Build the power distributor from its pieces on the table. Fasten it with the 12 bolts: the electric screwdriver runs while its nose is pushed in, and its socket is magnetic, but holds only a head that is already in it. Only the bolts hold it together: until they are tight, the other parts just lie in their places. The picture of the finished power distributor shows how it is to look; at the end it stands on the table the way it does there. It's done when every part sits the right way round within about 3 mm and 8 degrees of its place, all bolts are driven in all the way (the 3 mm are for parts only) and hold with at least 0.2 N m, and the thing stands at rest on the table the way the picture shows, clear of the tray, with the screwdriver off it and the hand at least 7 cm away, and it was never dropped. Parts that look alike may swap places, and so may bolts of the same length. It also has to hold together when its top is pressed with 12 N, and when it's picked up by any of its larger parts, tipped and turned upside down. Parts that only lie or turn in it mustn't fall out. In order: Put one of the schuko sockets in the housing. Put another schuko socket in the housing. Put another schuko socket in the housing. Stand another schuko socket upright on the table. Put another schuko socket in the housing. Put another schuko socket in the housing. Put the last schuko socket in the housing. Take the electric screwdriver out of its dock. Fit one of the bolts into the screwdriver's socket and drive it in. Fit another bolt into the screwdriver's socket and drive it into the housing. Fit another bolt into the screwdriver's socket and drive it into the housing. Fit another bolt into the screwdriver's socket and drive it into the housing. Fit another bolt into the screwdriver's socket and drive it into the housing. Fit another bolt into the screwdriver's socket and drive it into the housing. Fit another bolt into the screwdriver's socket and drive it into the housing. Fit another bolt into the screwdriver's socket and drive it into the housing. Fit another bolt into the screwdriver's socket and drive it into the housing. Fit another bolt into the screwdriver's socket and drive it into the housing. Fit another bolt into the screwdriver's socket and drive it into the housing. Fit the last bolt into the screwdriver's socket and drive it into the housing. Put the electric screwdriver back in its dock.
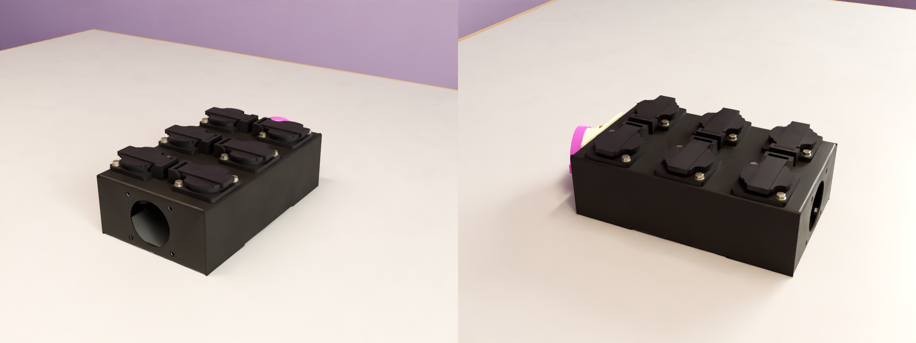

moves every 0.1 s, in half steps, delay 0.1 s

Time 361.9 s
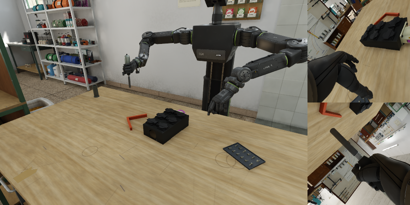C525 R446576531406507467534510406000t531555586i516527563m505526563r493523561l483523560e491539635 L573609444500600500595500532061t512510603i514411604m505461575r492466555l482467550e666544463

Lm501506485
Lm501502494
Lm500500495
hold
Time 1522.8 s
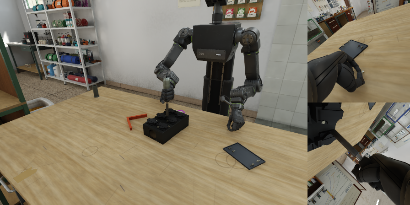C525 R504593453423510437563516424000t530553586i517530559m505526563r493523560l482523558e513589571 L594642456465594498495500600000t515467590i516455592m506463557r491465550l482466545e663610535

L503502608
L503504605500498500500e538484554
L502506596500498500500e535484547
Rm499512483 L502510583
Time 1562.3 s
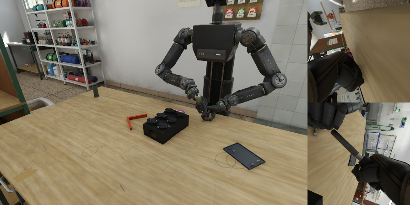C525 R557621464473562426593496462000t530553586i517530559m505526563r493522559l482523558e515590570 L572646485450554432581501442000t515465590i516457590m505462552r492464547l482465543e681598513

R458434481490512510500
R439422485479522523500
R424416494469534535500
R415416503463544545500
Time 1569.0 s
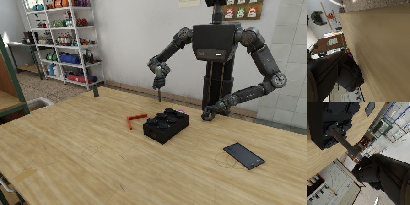C525 R489589489423510437564516424000t530553586i517530559m505526563r493523559l482523558e500583607 L572646485450554432581501442000t515465590i516457590m505462552r492464547l482465543e682598513

R472520526
hold
R498500504
hold
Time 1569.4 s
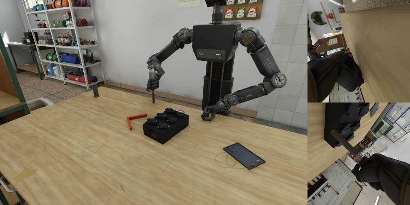C525 R485592492423510438563516424000t530553586i517530559m505526563r493523559l482523558e500582610 L572646485451554432581501442000t515465590i516457590m505462552r492464547l482465543e681598513

R501498502
hold
Rl498511478
hold
Rm500512483
hold
hold
Ri499508488l499512478
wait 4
Rm499512482
Rl499512478
hold
hold
L501496502t501492496i501506497m500500501
Rm500512483 L505484506t502486491i503512492m500501502l501500501
L510470510t502484489i503514490m500500501
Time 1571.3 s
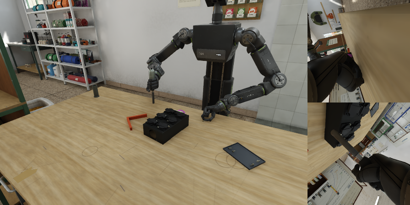C525 R485592492423510438563516424000t530553586i516530559m504526563r493523559l482523558e500582610 L572646485451554432581501442000t515465590i516457591m505462553r492464547l482465543e682598513

Rm501512483 L511458512503500498500t503482487i504516487l501500500
L507456510508500494500t503481486i504517486
L497460500522500483500t502486490i503512491m500500501r500500501l500500501
L487464490540500473500t500498497i500501498m500501506r500501504l500501502
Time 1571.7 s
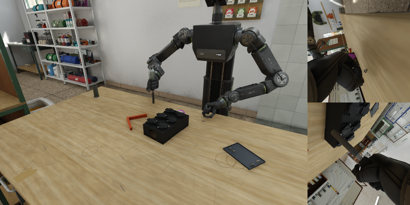C525 R486592492422510438563516424000t530553586i516530559m505526563r493523559l482523558e500582610 L573639487453559434581500442000t515464590i516457591m505462553r492464548l482465543e684595510

L478468481556500461500t500507500i499492500m500501508r500502507l500501504
L475470476564500452500t500508501i499491501m500501504e428460379
L473472473569502449500t500507501m500500502
L473470473571502448500m500500502r500500502l500502503
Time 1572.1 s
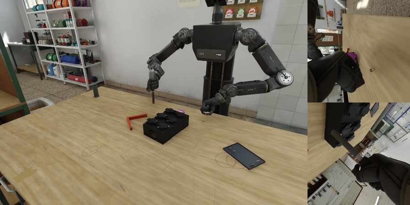C525 R485592492422510438563516424000t530553586i516530559m505526563r493523559l482523558e500582610 L570636483471586459582500442002t515471590i515449591m505463560r492466554l482466547e674589491

L471470474572502449500m500500502l500501503
L472474476567500453500m500500502
L480492483549500466500
Rr498515487 L490510490530500480500
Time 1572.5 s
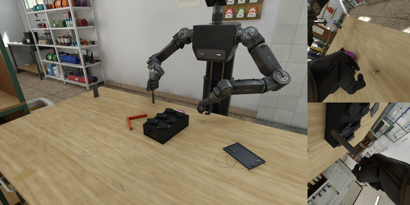C525 R485592492422510438563516424000t530553586i516530559m505526563r493523559l482523558e500582610 L566633480497600494581499442004t515472590i515448592m505464562r492466556l482467550e658586481

L498516497
hold
hold
L501500502500500500500
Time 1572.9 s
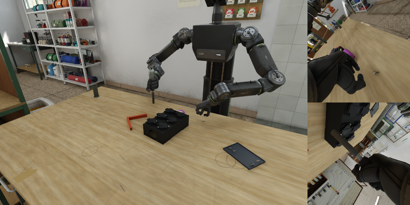C525 R485592492422510438563516424000t530553586i516530559m505526563r493523559l482523558e500582611 L566635480500600500581500442004t515472590i515448592m505463562r492466556l482467550e655586480

hold
hold
hold
hold
hold
Rr498515486
hold
Rm500512482
hold
hold
hold
hold
hold
hold
hold
hold
hold
hold
Ri500507488
hold
hold
hold
hold
hold
hold
hold
hold
Rm500512483r499515486
hold
hold
hold
hold
hold
hold
hold
Rr498515487
hold
Ri499508488
hold
hold
hold
hold
Rr498515486
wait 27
Rr497515486
hold
hold
L502502503502506499500
L502508506503516498500
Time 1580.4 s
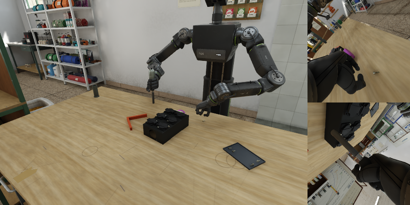C525 R485592492423510438563516424000t530553586i516530559m505526563r492522559l482523558e500582611 L566635480501600501581500441004t515472590i515448592m505463562r492466556l482467550e655586480

Rr499515487l500512478 L503516510505530496500
Rl499512478 L504524515506544495500e457486482
L503526518506550495500e451476474
L504522515505544494500e453472473
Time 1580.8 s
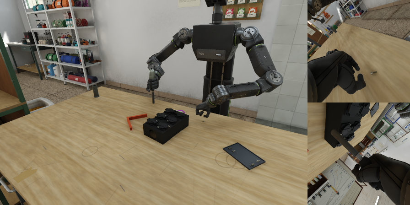C525 R485592492422510438563516424000t530553586i517530559m505526563r493523559l483523558e500582611 L566638482503600503569500428004t515472590i515448592m505463562r492466556l482467550e649585478

Rr498515486 L504516509504530495500e464478479
hold
L502506503e488488491
L501502502500502500500
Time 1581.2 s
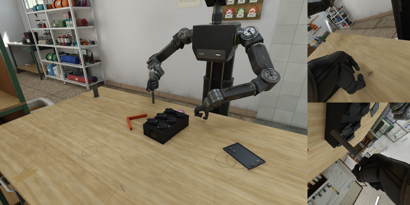C525 R485592492422510438563516424000t530553586i517530559m505526563r493523559l482523558e500582611 L566641483506600505556500417004t515472590i515448592m505463562r492466556l482467550e645582475

L503502500
L502500499
hold
hold
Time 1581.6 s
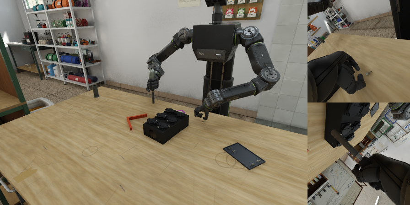C525 R485592492423510438563516424000t530553586i517530559m505526563r493523559l482523558e500582611 L566641483506600505556500417004t515472590i515448592m505463562r492466556l482467550e645581475

Rl499511478
hold
hold
hold
hold
hold
hold
hold
hold
hold
hold
Ri500507488
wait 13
Rl498511478
hold
Ri499508488
hold
hold
Rl499512478
hold
hold
hold
Rr499515486l499512478
hold
L505502504
L508506504
L509508506
L509510506
L509510506
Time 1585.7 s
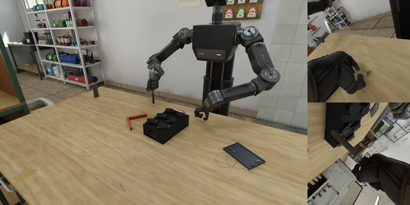C525 R485592492423510438563516424000t530553586i517530559m505526563r493523559l482523558e500582611 L567642483506600505556500417004t515472590i515448592m505463562r492466556l482467550e645582475

L510510507500502500500
L510510507
Rr498515487 L510510507
L510510507
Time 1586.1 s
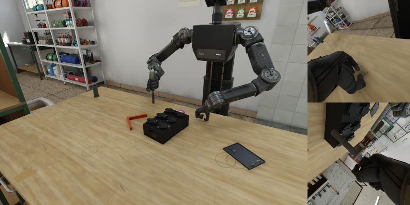C525 R485592492423510438563516424000t530553586i517530559m505526563r493523559l482523558e500582611 L568644484506600505555500416004t515472590i515448592m505463562r492466556l482467550e646582476

L509510506
L506510505
L504510502
Rm501512483 L502510503
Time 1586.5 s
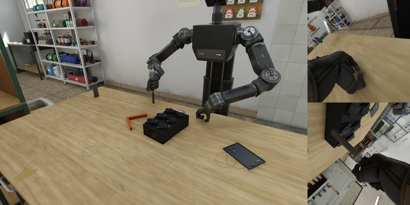C525 R485592492423510438563516424000t530553586i517530559m505526563r493523559l482523558e500582611 L569646485506600505555500416004t515472590i515448592m505463562r492466556l482467550e647583477

L502508503
Rr498515486 L502508503
L503506500
L502506499
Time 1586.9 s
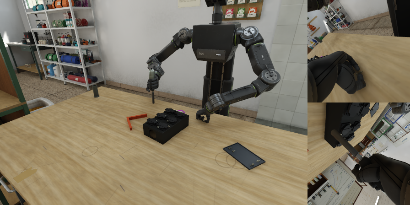C525 R485592492423510438563516424000t530553586i517530559m505526563r493523559l482523558e500582611 L570648485507600505555500416004t515472590i515448592m505463562r492466556l482467550e647584477

L501498502
L501498502
Rm500512483l499512478 Li500501501
hold
